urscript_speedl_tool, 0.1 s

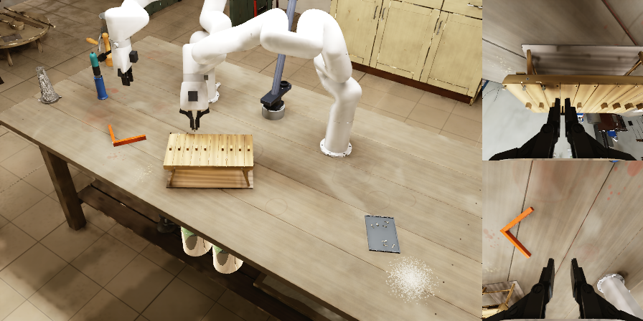R -460 926 1584, 0 100 0, 19 0 98, 24. L -166 961 1322, 1 86 -50, 100 0 1, 6. Camera 1126, 0 65 76, 100 0 0

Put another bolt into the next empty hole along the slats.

speedl(in_tool([0.000, 0.000, 0.000, 0.00, 0.00, 0.00]), a=5) # right
rq_move(185) # right
speedl(in_tool([0.060, -0.017, 0.032, 0.03, -0.10, 0.02]), a=5) # left
rq_move(255) # left
